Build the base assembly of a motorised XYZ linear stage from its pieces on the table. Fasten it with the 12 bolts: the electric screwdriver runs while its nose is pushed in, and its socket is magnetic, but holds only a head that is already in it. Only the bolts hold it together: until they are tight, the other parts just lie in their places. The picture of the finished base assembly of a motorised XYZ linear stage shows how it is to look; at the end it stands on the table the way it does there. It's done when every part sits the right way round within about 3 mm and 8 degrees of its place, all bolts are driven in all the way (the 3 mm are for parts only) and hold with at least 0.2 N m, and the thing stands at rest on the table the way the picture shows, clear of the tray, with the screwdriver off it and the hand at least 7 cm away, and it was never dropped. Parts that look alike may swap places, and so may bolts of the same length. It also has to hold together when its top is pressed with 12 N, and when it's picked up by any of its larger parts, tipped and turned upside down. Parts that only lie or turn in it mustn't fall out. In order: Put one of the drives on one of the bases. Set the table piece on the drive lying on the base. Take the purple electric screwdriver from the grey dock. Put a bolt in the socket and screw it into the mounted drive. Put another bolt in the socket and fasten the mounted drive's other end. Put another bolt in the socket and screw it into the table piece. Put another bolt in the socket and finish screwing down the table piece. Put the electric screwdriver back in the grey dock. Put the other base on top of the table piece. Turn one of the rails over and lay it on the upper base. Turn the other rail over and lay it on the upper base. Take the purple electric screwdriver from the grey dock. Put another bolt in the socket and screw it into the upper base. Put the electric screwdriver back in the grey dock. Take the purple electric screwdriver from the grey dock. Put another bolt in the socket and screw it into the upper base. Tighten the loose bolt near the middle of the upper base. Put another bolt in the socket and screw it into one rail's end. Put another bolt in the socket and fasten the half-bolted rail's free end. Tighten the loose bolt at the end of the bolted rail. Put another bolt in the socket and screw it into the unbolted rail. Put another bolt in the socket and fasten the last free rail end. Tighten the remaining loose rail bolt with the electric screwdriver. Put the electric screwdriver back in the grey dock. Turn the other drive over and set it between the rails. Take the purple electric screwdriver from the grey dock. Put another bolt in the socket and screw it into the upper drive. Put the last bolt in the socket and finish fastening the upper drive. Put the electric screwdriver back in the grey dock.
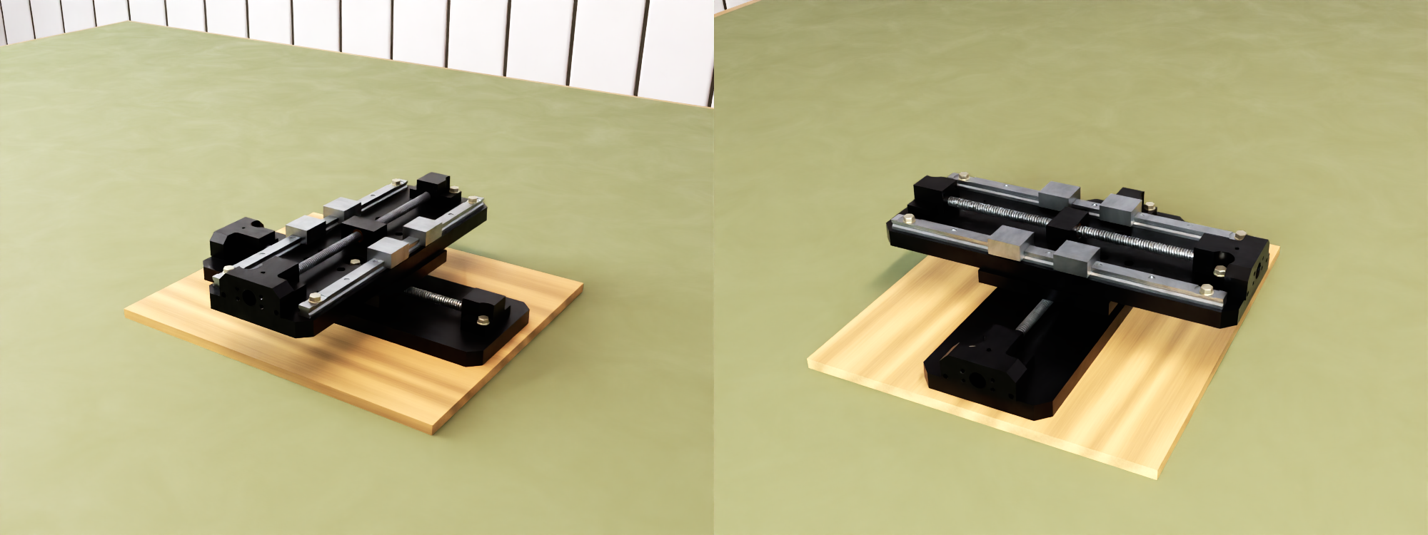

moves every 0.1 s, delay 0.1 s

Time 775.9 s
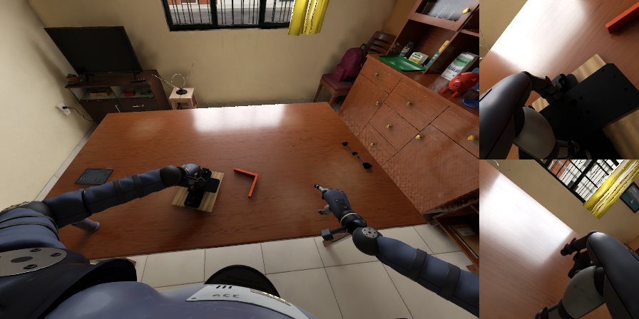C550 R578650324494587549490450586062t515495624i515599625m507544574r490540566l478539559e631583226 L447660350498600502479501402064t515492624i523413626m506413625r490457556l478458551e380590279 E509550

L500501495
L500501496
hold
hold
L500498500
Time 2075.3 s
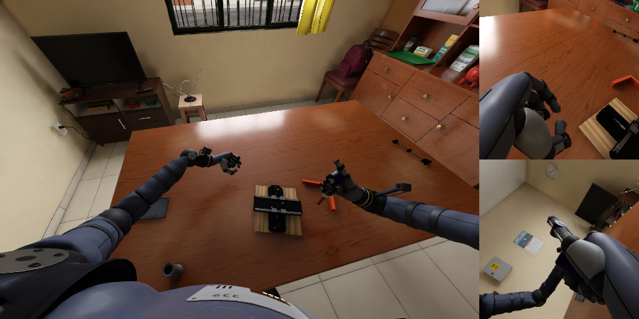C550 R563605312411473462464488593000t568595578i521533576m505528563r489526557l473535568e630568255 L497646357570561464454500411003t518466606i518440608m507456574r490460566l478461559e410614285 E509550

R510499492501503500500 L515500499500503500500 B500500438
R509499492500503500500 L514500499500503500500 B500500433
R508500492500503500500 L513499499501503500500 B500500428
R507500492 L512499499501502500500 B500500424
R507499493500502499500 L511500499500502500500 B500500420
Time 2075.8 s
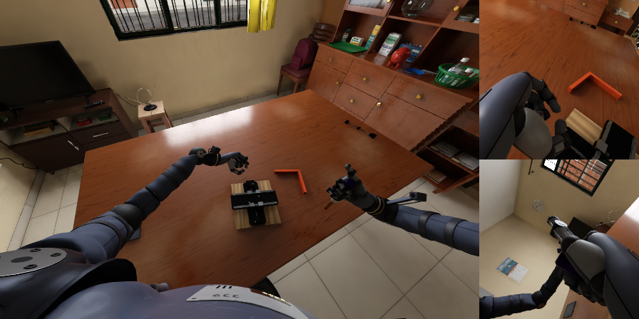C550 R569605308410472468470487595000t568595578i521533575m505528563r489526557l473535568e633567249 L505646356568561460449500414003t518466606i518440608m507456574r490460566l478461559e416615289 E509550

R505499495500502499500 L509500499 B500500418
R504499496 L507499499500501500500 B500500416
R503499497501501500500 L504499499500501500500 B500500416
R501499498 L502500499 B500500416
B500500417
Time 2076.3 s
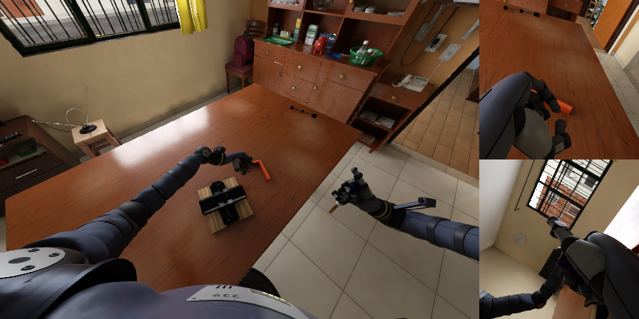C550 R571605305409473470473487595000t568595579i521533575m506529563r489526557l473535568e634566245 L510646356567561458447500415003t518466606i518440608m507456574r490460566l478461559e419615290 E509550

L499500500 B500500418
R498499501 L497499500 B500500421
R497499502500499500500 L495499500500499500500 B500500425
R495499503500498500500 L492500500 B500500430
R493500505500498499500e498499510 L490500501500498500500 B500500434
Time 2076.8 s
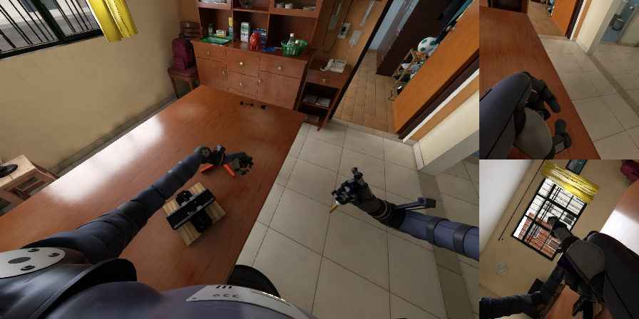C550 R571605306409472470473487595000t568594579i521533575m506529563r489526557l473535568e633567246 L509646356567561458447500415003t518466606i518440608m507456574r490460566l478461559e418615290 E509550

R492499506500498499500 L489499501501498500500 B500500440
R492499506500498499500 L488500500500497500500 B500500446
R491499507500497500500 L486500500500497500500 B500500453
R490499508501497500500 L485500500500497500500 B500500461
R488499508501497499500 L484499500500497500500e487496494 B500500469
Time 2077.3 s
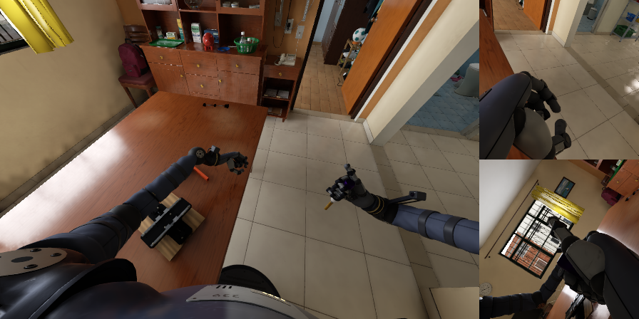C550 R567604309410472466468487594000t568594579i521533575m506529563r489526557l473535568e632567251 L503645357569561461451500413003t518466606i518440608m507456574r490460566l478461559e414615288 E509550

R488500508500496499500 L482500500500497500500 B500500476
R487499509500496500500 L482500500500496500500 B500500484
R487499509500497500500 L482500500500496500500
R487499509500497499500 L482500499500497500500 B502500499
R489499507500497499500 L484500499500497499500 B507500500
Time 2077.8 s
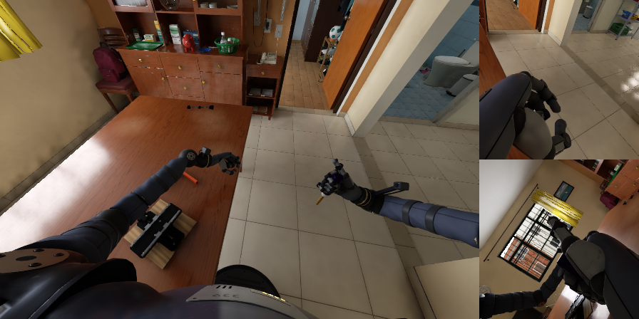C550 R561605313413472460462487592000t568594579i521533575m506529563r489526557l473535568e629569258 L494646357571562466457500410003t518466606i518440608m507456574r490460566l478461559e407614284 E509550

R493500505 L490500500 B514500500
R497501504500499500500 L496501501 B521500500
L499501502 B527500500
B533500500
B539500500
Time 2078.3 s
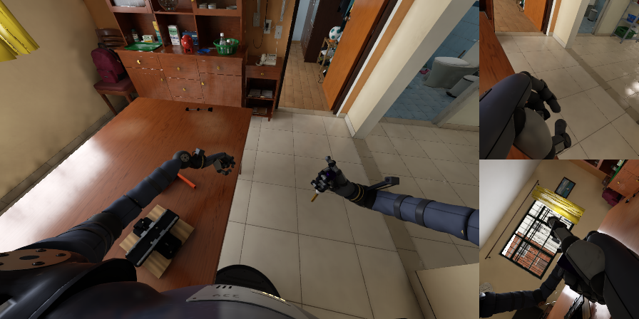C550 R558605315414472457459487590000t568594579i521533575m506529563r489526557l473535568e627570261 L490646357572561468459500409003t518466606i518440608m507456574r490460566l478461559e404613282 E509550

B544500500
B549500499
R501500501 L502500501 B554500499
B559500499
B563500498
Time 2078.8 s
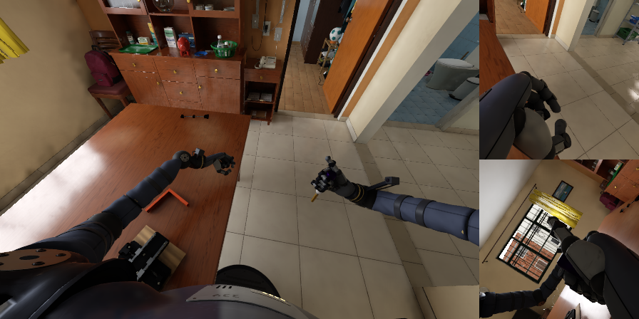C550 R558605315414472458460487591000t568594579i521533575m506529563r489526557l473535568e628570261 L490646357572561468459500409003t518466606i518440608m507456574r490460566l478461559e404613282 E509550

B566500498
R500499500 B568500498
B570500499
B572500498
R500500500 B574500498
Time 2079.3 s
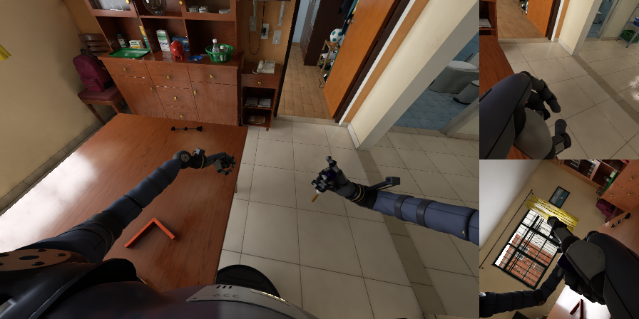C550 R558605315414472458460487591000t568594579i521533575m506529563r489526557l473535568e628569261 L490646357572561468459500409003t518466606i518440608m507456574r490460566l478461559e404613282 E509550

B575500498
B575500499
B574500499
L500500499 B572500498
B570500498
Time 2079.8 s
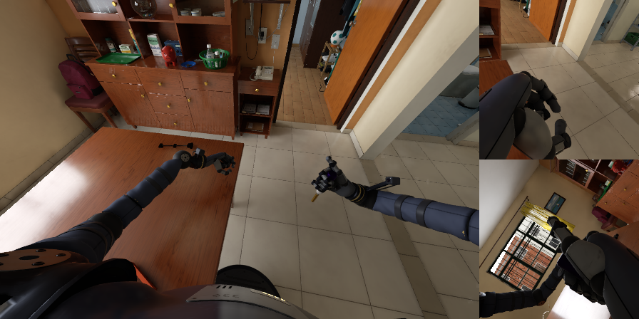C550 R558605315414472458459487591000t568594579i521533575m506529563r489526557l473535568e628569261 L490646356572561468459500409003t518466606i518440608m507456574r490460566l478461559e404613281 E509550

B568500498
B566500499
B563500499
B559500499
B554500499
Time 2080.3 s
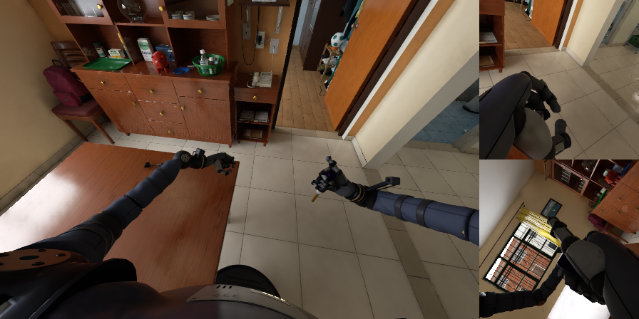C550 R558605315414472457459487591000t568594579i521533575m506529563r489526557l473535568e628569261 L490646356572561468459500409003t518466606i518440608m507456574r490460566l478461559e404613281 E509550

B549500499
B544500499
B539500499
R499499499 B534500499
B527500499
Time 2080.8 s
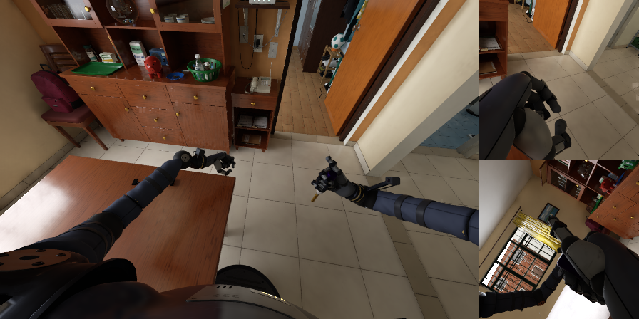C550 R558605315414472457459487591000t568594579i521533575m506529563r489526557l473535568e628569261 L490646356572561468459500409003t518466606i518440608m507456574r490460566l478461559e404613281 E509550

L499499499 B521500500
R498498498 L498499498 B514500500
B508500500
hold
hold
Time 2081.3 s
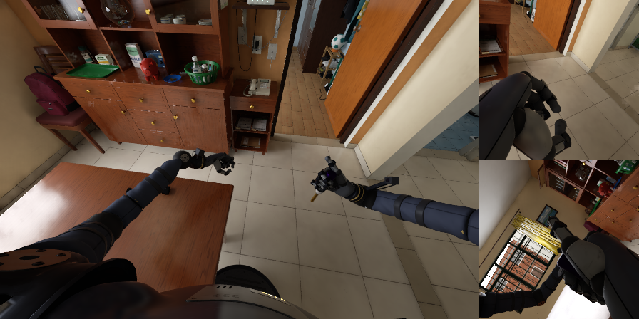C550 R558605315414472457459487590000t568594579i521533575m506529563r489526557l473535568e627570261 L490646356572561467459500409003t518466606i518440608m507456574r490460566l478461559e404613281 E509550

hold
hold
hold
R500500500
hold
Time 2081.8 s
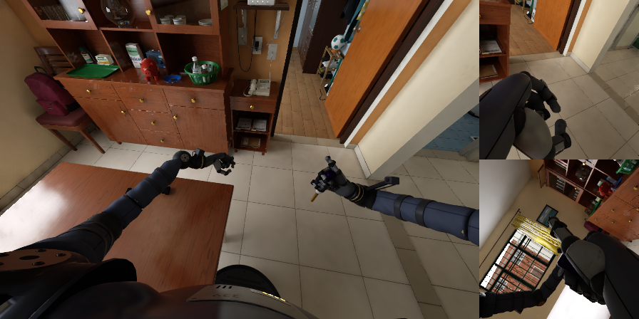C550 R558605315414472457459487591000t568594579i521533575m506529563r489526557l473535568e627570261 L490646356572561468459500409003t518466606i518440608m507456574r490460566l478461559e404613281 E509550

hold
hold
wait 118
Li500499500
Lt500505506i499493508m499500506
Lt500518515i498479516m499496524
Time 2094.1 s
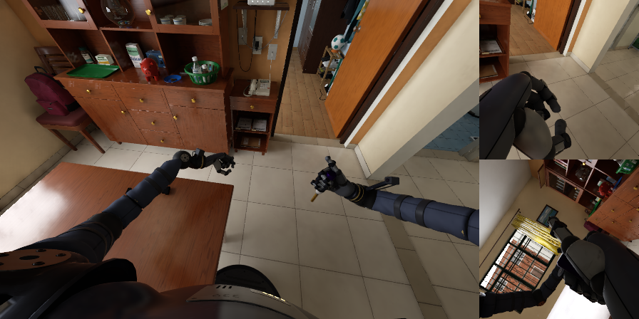C550 R558605315414472458459487591000t568594579i521533575m506529563r489526557l473535568e627570261 L490646356572561468459500409004t518467607i518439609m506456575r490460566l478461559e404613281 E509550

Lt499534517i503464516m497465546
Lt499535511i506464507m499441542
Lt499527502i505480500m499450524
Lt498514498i504491498m503471504
Lm502488499
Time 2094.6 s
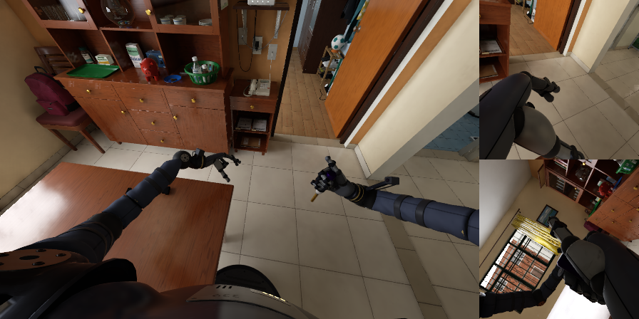C550 R558605315414472458459487591000t568594579i521533575m506529563r489526557l473535568e627570261 L490646356572561468459500409093t517508624i522397625m504403626r490460566l478461559e404613281 E509550

hold
Lm501496500
hold
L494500499501502501500
L476500497503507506500
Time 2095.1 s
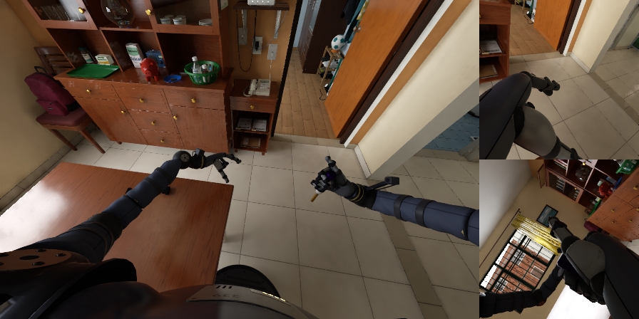C550 R558605315414472458459487591000t568594579i521533575m506529563r489526557l473535568e627570261 L489646356572561467459500409096t515512623i524394624m506394625r490460566l478461559e404613281 E509550

L459500496506511510500
L452500496507513512500
L453501496507514512500
L454500496508514511500
L454498495508515511500
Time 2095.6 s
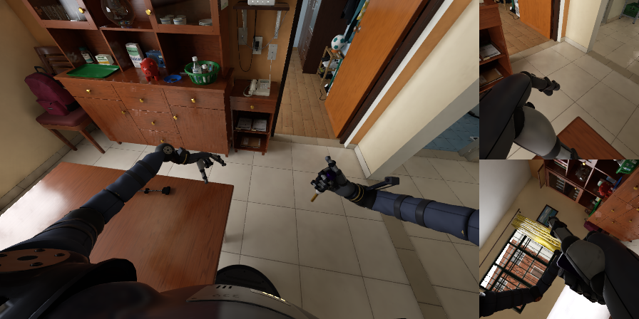C550 R558605315414472458459487591000t568594579i521533575m506529563r489526557l473535568e628570261 L467647354551577462440500420096t515512623i524394624m506394625r490460566l478461559e395606282 E509550

L453497495509514511500
L453497495509514510500
L453498494509514509500
L453499494510514509500
L453500494511514509500
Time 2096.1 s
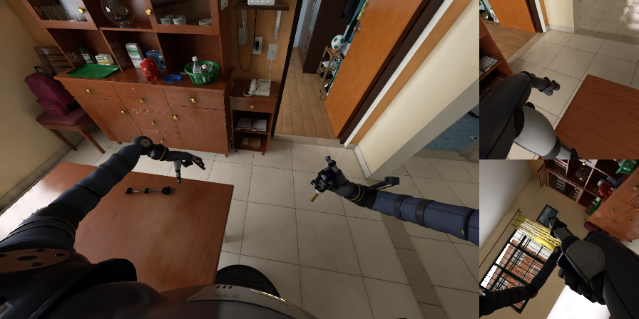C550 R558605315414472458459487591000t568594579i521533575m506529563r489526557l473535568e628570261 L441646351526591467422500438096t515512623i524394624m506394625r490460566l478461559e386598280 E509550

L453500493511514508500
L452501493511514507500
L452501494512514507500e484482488
L452502493512514506500
L452503492512514505500
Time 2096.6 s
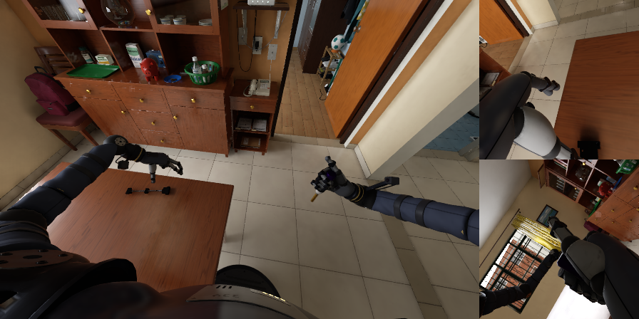C550 R558605315414472458459487591000t568594579i521533575m506529563r489526557l473535568e628570261 L417647349508598481410499457096t515512623i524394624m506394625r490460566l478461559e377590274 E509550

L452505492513514505500
L452507493513513504500
L452510493513513503500
L454512493513513503500
L459511494512512503500
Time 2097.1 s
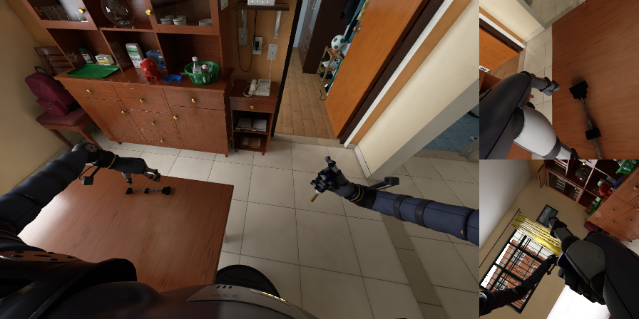C550 R558605315414472458459487591000t568594579i521533575m506529563r489526557l473535568e627570261 L388651345498600507401499483096t515512623i524394624m506394625r490460566l478461559e371584267 E509550

L467510495509510502500
L477507497506507501500
L486504499504504501500
L494501499502502501500
hold
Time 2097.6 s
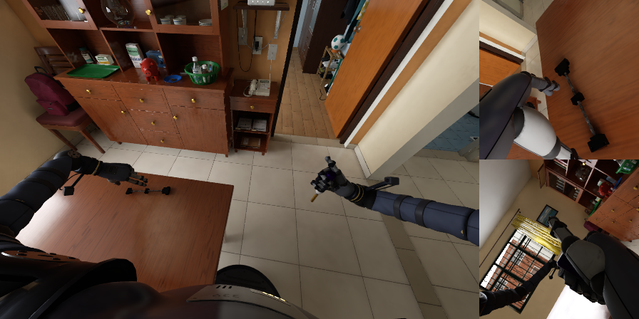C550 R558605315414472458459487591000t568594579i521533575m506529563r489526557l473535568e627570261 L375655344497598521400498496096t515512623i524394624m506394625r490460566l478461559e371585265 E509550

hold
L500500500
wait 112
B500500501
R498499501 L498500498 B501500507
R494499503500498500500 L493500493500498500500 B502500517
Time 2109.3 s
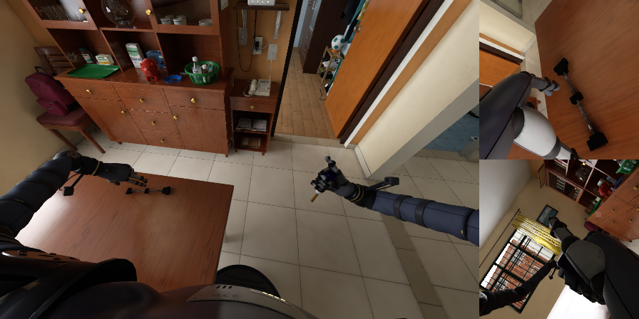C550 R558605315414472458459487591000t568594579i521533575m506529563r489526557l473535568e627570261 L375655344497598521400498497096t515512623i524394624m506394625r490460566l478461559e371585265 E509550

R488499507500496500500 L485500486500497500500 B503500529
R483499510501496499500 L480500481500496500500e490485485 B504500539
R482499510501496499500 L479501480500495500500 B506500548
R484499509500495499500 L482500480500495500500 B507500556
R485500508500495500500 L485500481500496500500 B508500564
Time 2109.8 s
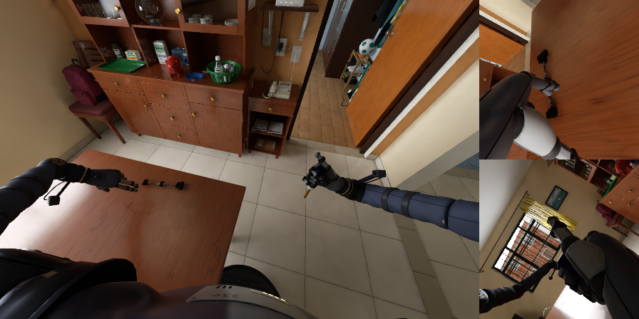C550 R551605319417473452454487588000t568594579i521533575m506529563r489526557l473535568e625571264 L366655336495598521401497490096t515512623i524394624m506394625r490460566l478461559e368579261 E509550

R486500507500496500500 L486500483500497500500 B508501570
R487500505500497499500 L487501484500497499500e497498487 B509501575
R489499504500498499500 L490492498503497499500 B509501578
R492499503 L494488507505498499500e502509493 B509501580
R495499503500499500500 L497492503503499500500e505515493 B510501580
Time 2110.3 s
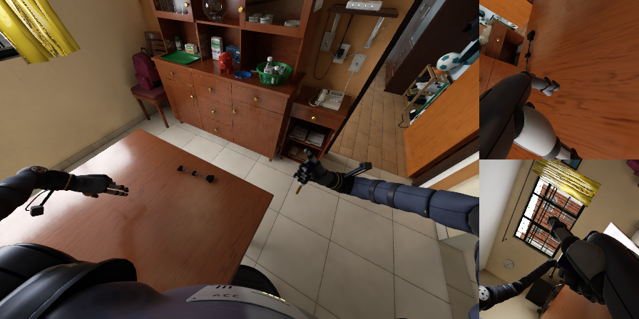C550 R545604322420472447448488585000t568594579i521533575m506529563r489526557l473535568e622572269 L360652331495597523401498484096t515512623i524394624m506394625r490460566l478461559e366575255 E509550

L498502493499499500500e506517492 B510501580
L498506491498500501500 B509501577
R502499498 L500508492497500501500 B508501573
R505498496501501499500 L503507494497501501500 B508501568
R508499495501502499500 L507503502498502500500 B507501562
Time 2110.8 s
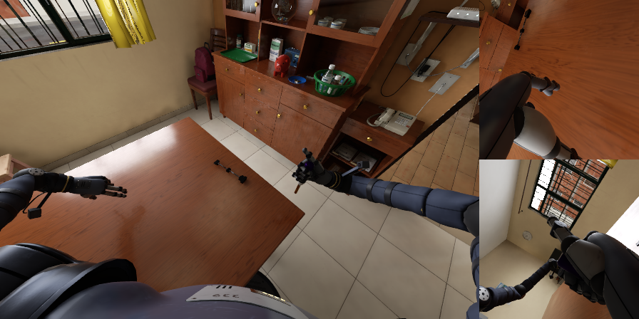C550 R545605323420472446448488584000t568594579i521533575m506529563r489526557l473535568e620573270 L360654328494598521401498483096t515512623i524394624m506394625r490460566l478461559e368581252 E509550

R510500495500503500500 L510500510499503500500e501499512 B507500554
R512500494500504500500 L512499516500503500500 B506500544
R514500493500504500500 L514499518500503500500e502499516 B504500535
R514500491500504500500 L517500518500504500500 B502500526
R515499489501504500500 L517499518500505501500e504503517 B501500515
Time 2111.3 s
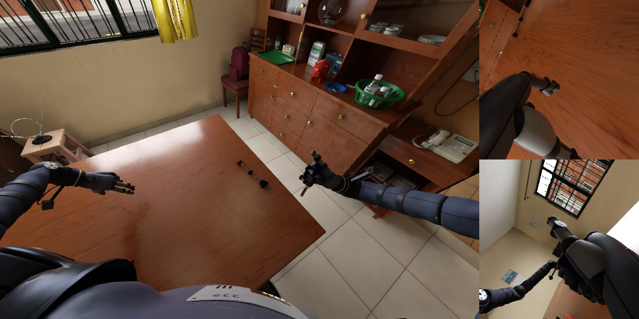C550 R550605320417472451453487587000t568594579i521533575m506529563r489526557l473535568e623572267 L365655334495598520401498489096t515512623i524394624m506394625r490460566l478461559e368582256 E509550

R517499489501504499500 L520500519500505500500
R516500490500504499500 L519499519501504500500e506505517
R512500493500503500500 L515499514500503500500
R506499496500502500500 L508499508500502500500
R502499498 L504501503e500499504
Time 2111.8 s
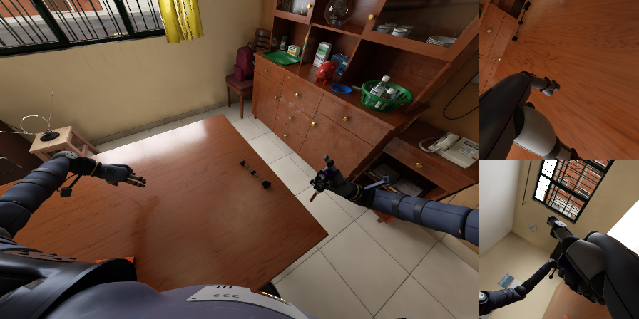C550 R557605316414472457459487590000t568594579i521533575m506529563r489526557l473535568e627570261 L374655343496598521400497496096t515512623i524394624m506394625r490460566l478461559e370584264 E509550

hold
hold
L500499500
hold
hold
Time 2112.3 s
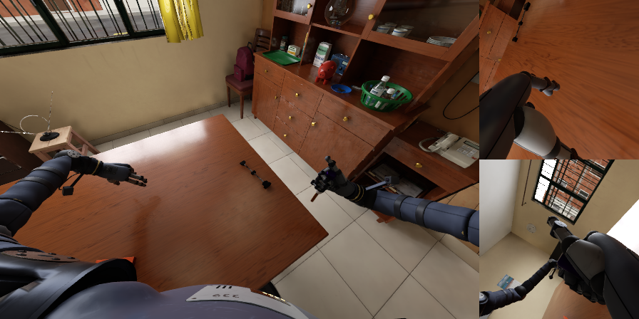C550 R558605315414472457459487591000t568594579i521533575m506529563r489526557l473535568e628570261 L375654344497598521400497497096t515512623i524394624m506394625r490460566l478461559e370584265 E509550

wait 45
Lm500501500
Li498500500m499515500
Li495500500m498547485
Li493500500m499555465
Li494500500m501542453
Lm502517465
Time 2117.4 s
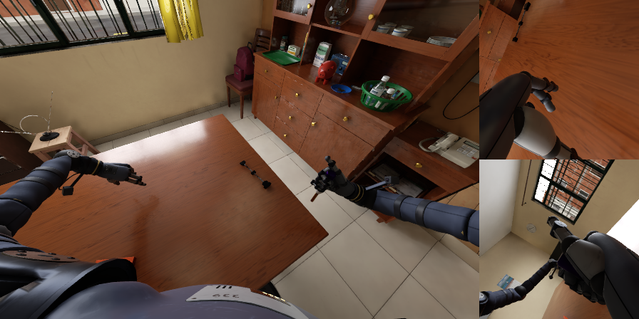C550 R558605315414472457459487590000t568594579i521533575m506529563r489526557l473535568e628570261 L375655344497598521400497497081t515512623i519394624m505439610r490460566l478461559e371584265 E509550

Lm501505483
hold
hold
Lm500500499
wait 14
Lt500499501i500501501
R513500506 L514497505501498500500
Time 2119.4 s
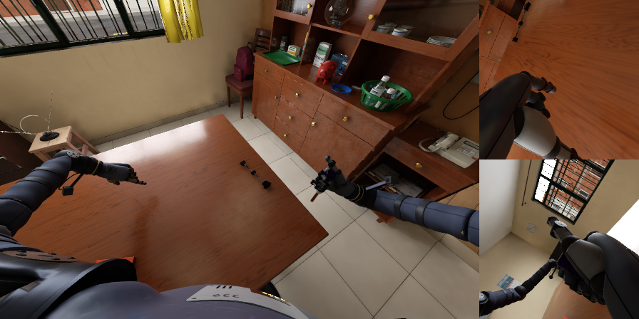C550 R558605315414472457459487590000t568594579i521533575m506529563r489526557l473535568e628570261 L375655344497598521400497497072t515512623i516394624m506456574r490460566l478461559e371584265 E509550

R532500514 L533494512501496500500i499505501
R540499518 L545492516501494500500t500496501i500502501
R537498517 L548491517502494500500t500489503i500508502m500500498r500500498l500500499
R526498513 L547491517502494500500t500476504i500518503m500500497r500500497l501500498
R516499508 L546491517502494499500t501466502i501530502m500500497r500500497l501500497
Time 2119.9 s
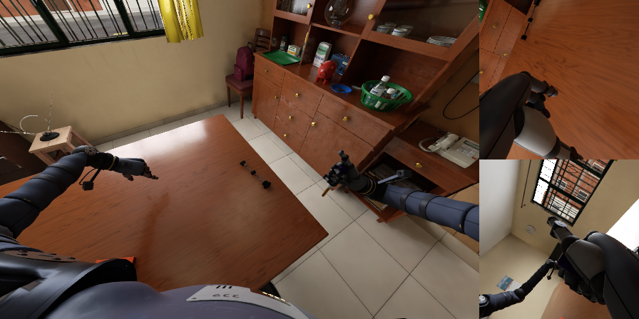C550 R572605322414473458460488591000t568594579i521533575m506529563r489526557l473535568e626571263 L391652350495597522401497489063t515507624i515402626m506456574r490460566l478461559e371585265 E509550

R507499504 L546491516502493499500t501470500i501526500m500500497r500500497
L547492514502493500500t501476497i501521497m500500497r500500497l501500498
L548494512502494500500t499509497i499487497m500500504r500500502l500500502
L549496510502494500500t499515499i498480499r500500504l500501503
L549497509502494500500t499501499i499496498m500500504r500499503
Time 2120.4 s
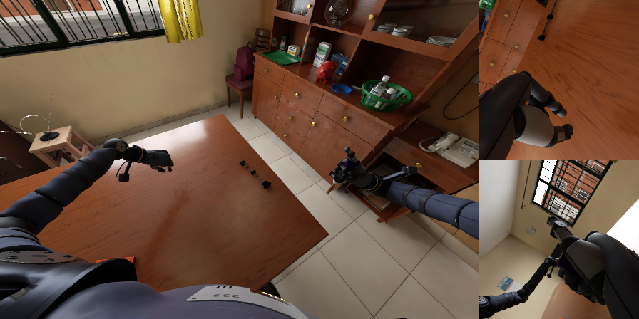C550 R577604325414472457459488591000t568594579i521533575m506529563r489526557l473535568e625572265 L417648359492597524403498477008t516471625i516438628m506457570r490460562l479461556e375590270 E509550

L548497508502494500500t500495499i500505498r500500502l500500502
L549498507502494500500t500501499i500499498
L551499507502494500500t500513499i500487499
L551500505502494500500t500513500
L550501501502494500500
